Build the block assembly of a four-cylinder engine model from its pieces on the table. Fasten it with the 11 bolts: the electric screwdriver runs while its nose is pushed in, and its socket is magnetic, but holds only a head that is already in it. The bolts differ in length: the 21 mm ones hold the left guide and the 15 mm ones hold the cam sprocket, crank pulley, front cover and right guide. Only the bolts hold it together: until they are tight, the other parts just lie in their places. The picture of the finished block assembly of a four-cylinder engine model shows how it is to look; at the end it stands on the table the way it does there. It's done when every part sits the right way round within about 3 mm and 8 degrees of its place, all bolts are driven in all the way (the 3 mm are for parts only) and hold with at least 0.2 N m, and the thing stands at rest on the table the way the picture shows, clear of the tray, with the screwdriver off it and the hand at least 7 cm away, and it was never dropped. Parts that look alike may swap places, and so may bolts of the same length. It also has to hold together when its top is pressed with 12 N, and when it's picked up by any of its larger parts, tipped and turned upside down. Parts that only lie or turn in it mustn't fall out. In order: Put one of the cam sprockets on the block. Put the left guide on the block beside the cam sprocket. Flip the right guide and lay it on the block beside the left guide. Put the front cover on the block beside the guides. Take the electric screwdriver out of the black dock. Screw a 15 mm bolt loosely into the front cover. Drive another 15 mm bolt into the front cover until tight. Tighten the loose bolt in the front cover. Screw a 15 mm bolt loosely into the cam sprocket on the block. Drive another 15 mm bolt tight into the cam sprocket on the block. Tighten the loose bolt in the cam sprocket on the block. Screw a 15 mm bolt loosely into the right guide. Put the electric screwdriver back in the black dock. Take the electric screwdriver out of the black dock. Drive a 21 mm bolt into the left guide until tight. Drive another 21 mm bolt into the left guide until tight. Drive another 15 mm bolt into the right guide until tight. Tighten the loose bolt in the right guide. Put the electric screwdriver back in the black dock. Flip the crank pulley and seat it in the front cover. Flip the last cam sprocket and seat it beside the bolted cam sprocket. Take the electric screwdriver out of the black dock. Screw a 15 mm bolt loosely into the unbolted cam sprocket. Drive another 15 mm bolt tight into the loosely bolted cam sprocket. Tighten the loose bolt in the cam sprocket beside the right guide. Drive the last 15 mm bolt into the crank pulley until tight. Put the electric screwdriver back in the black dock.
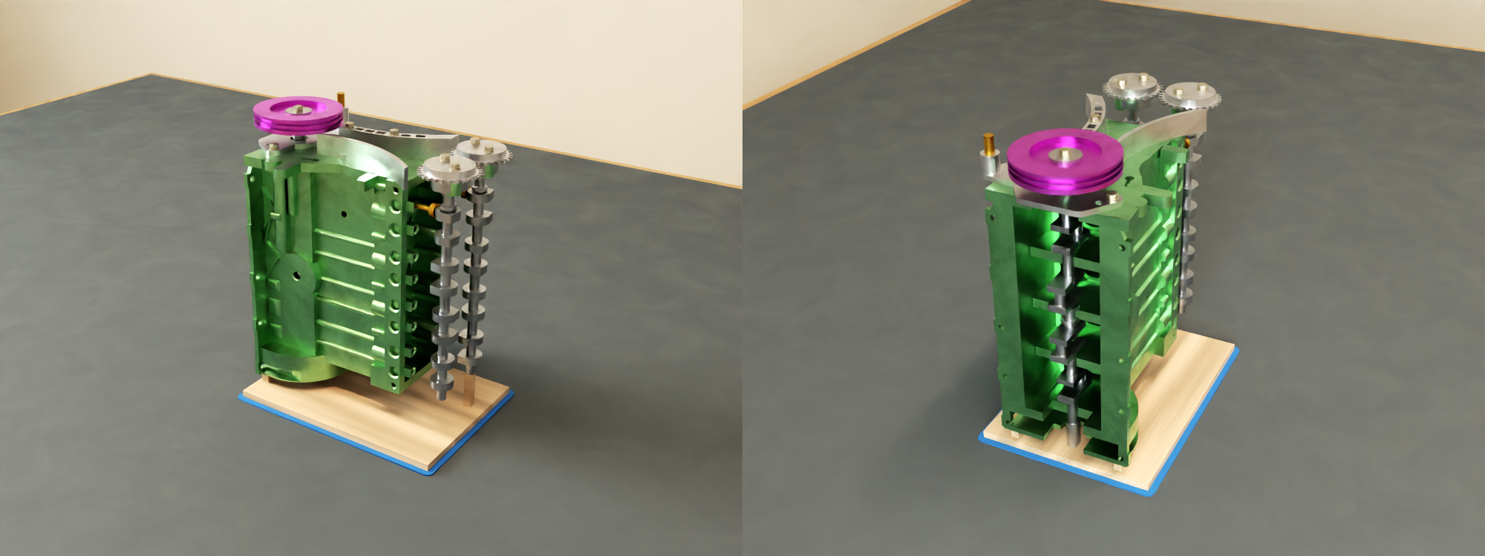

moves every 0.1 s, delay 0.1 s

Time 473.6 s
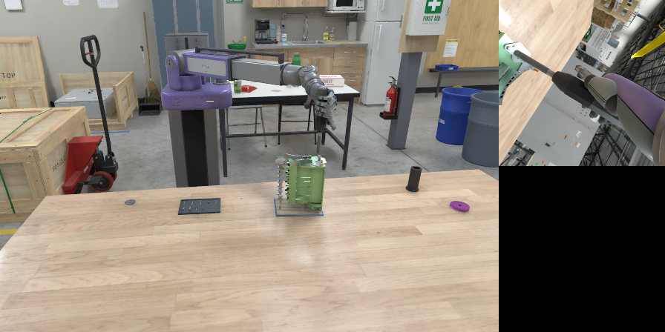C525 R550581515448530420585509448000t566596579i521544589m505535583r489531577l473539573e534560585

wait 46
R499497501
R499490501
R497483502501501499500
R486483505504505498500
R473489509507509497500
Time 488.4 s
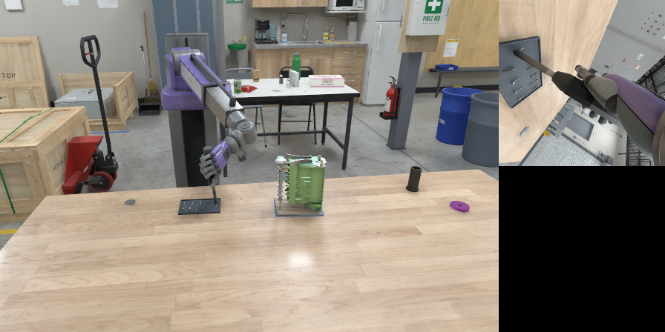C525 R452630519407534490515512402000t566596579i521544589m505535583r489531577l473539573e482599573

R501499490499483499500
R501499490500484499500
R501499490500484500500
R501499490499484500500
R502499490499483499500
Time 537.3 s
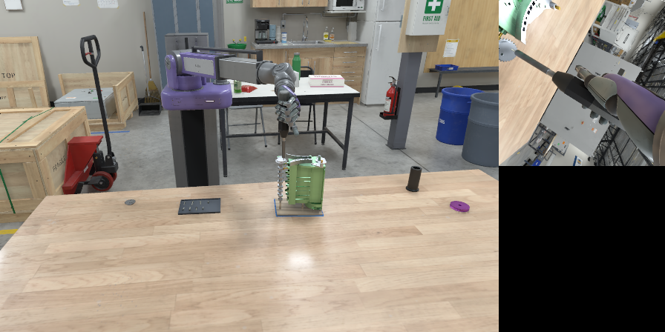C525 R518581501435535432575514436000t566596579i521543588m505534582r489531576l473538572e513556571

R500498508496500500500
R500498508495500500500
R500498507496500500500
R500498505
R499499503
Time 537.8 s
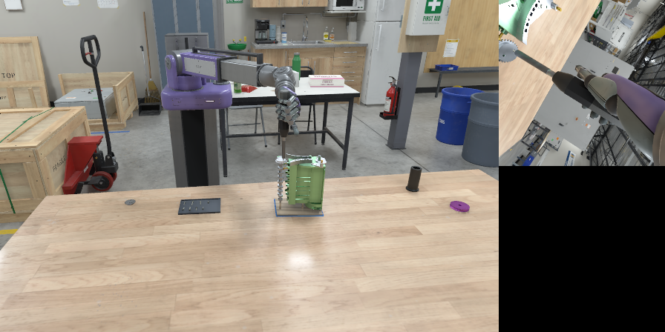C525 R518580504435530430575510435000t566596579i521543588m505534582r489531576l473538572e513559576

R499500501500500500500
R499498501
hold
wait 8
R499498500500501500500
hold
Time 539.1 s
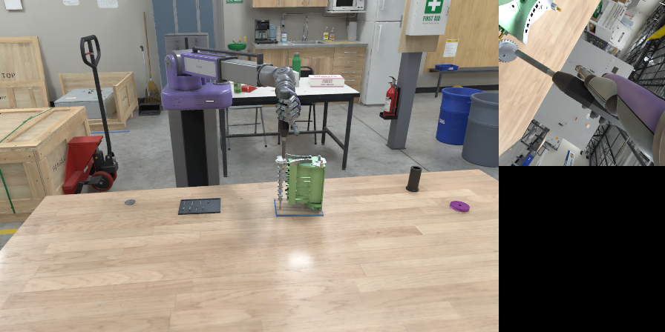C525 R518580504435530430575510435000t565596579i521543588m505534582r489531576l473538572e513559576

hold
hold
R500499502
hold
R499498502
R498498502
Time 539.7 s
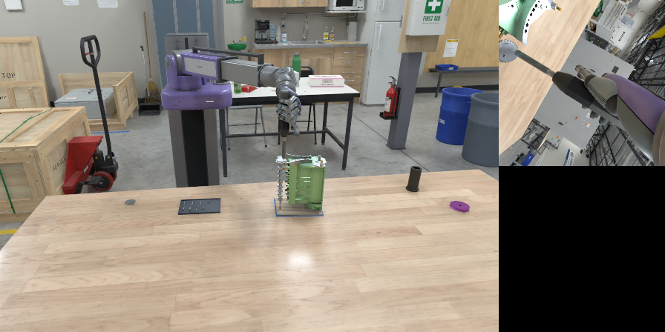C525 R518580504434530430575510434000t565596579i521543588m505534582r489531576l473538572e514559576

R497499501
hold
R497498500500500500500
R498498499
R499498499
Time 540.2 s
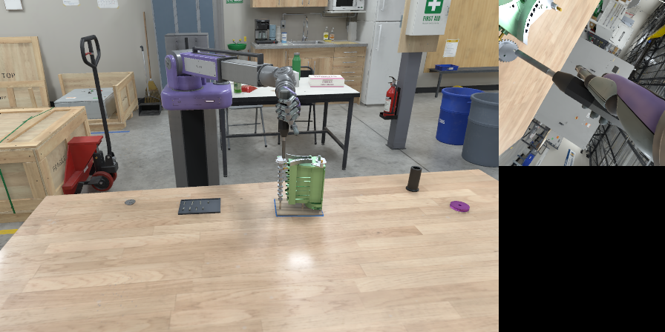C525 R518580504435530431575510434000t565596579i521543588m505534582r489531576l473538572e513559575

R500498500
R501499501
R501498502
hold
R499498502
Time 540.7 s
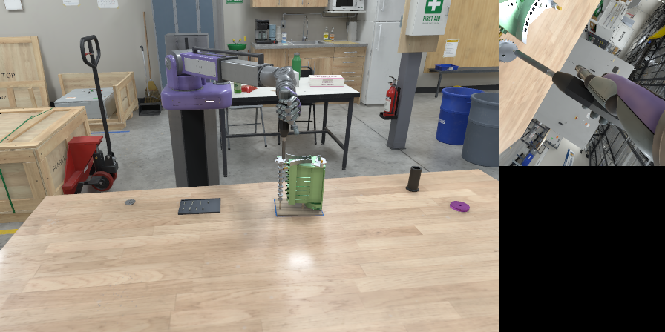C525 R518580504434529430575510434000t565596579i521543588m505534582r489531576l473538572e514559575

R498498502
hold
R498498501
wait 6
R499499501
hold
R498500502
R498501502
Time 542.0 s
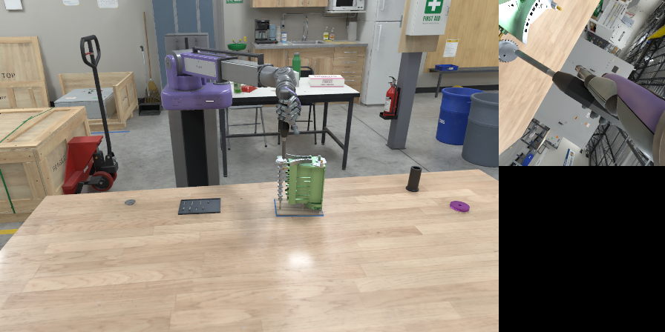C525 R518581504434529430575510434000t565596579i521543588m505534582r489531576l473538572e513560576

R499501501r500499495
Rl500499498
R499501501
hold
R499501501
R499501501
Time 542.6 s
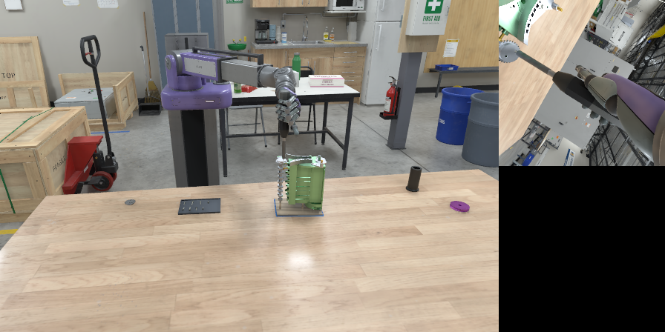C525 R518581504435530430575510434000t565596579i521543588m505534581r489530576l472537572e513560576

hold
R499501501
hold
hold
hold
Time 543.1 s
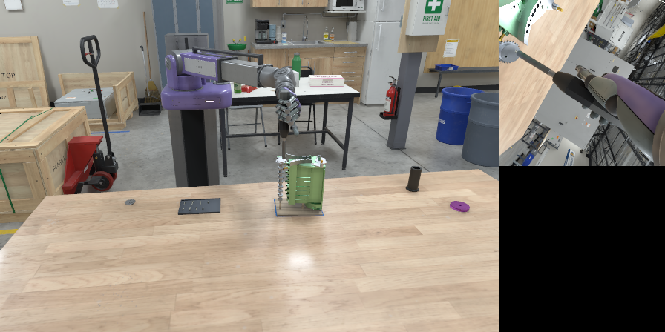C525 R518581504435530430575510434000t565596579i521543588m505534581r489530576l472537572e513560576

R499501501
hold
hold
hold
hold
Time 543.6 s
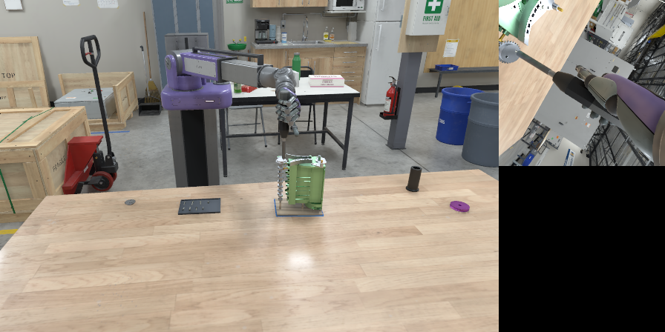C525 R518581504435530430575510434000t565596579i521543588m505534581r489530576l472537572e513560576

hold
hold
hold
hold
R499500500
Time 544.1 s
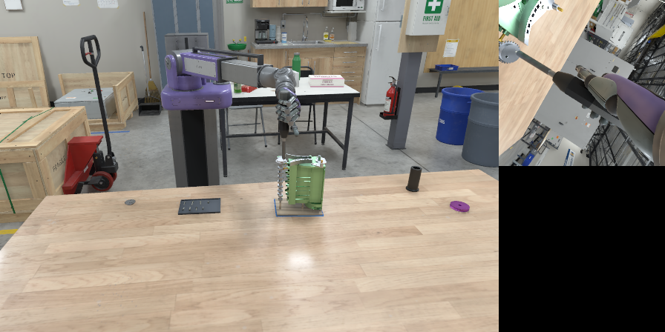C525 R518581504435530430575510434000t565596579i521543588m505534581r489530576l472537572e513560576

R499499500
R499497501
R499496501
R499495501
R499493502
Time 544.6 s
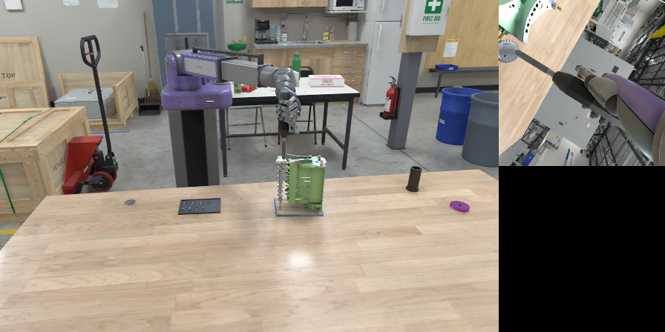C525 R518581504434529430574510434000t565596579i521543588m505534581r489530576l473537572e513560576

R498492502
R499492502
R499493501
R499494501
R499496501
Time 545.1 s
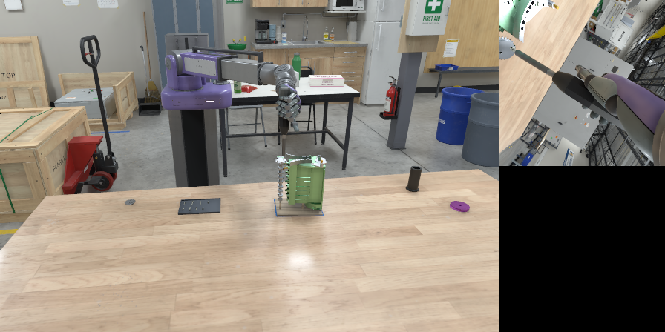C525 R518578504434529430575510434000t565596579i521543588m505534581r489530576l473537572e513557576

R499497501
hold
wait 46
R496494502500499500500
R491489503500498502500
R481488506500497505500
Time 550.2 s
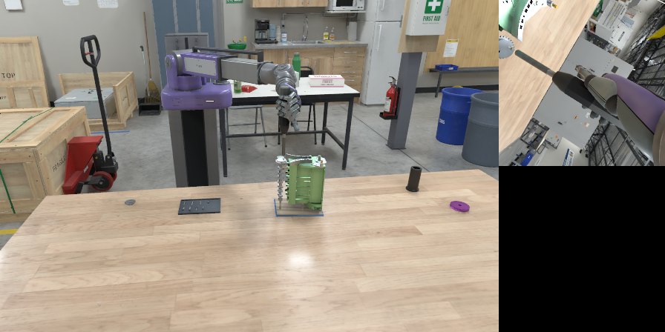C525 R517577504435528430575511435000t565596579i521543588m505534581r489530576l473537572e512556576

R472491509501495507500
R463502510502494506500
R457515510504494502500
R456526509504496499500
R458531508504499497500
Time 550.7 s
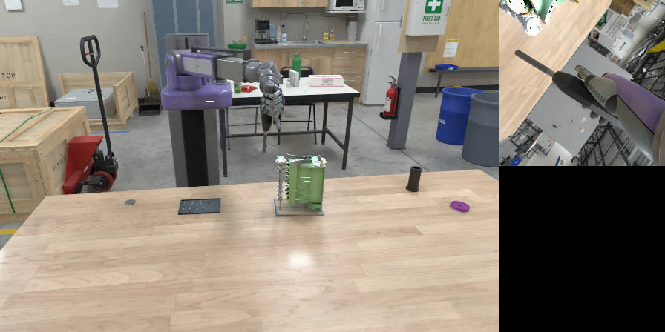C525 R502579508439525425579519442000t565596579i521543588m505534581r489530576l473537572e493559582

R460533507503502497500
R459534505503504497500
R459534504502505498500
R460535504501506498500
R460535505501507499500
